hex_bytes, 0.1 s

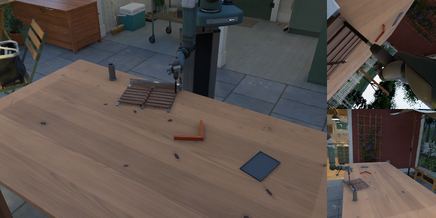R 2 713 1438, -89 12 -44, 45 9 -89, 0, tips 35 63 103, 20 37 69, 5 35 70. Base. Camera 880, -1 55 83, 100 1 0

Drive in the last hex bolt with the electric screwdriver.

80D801802800800800FFF800800800800800800800800800800800800
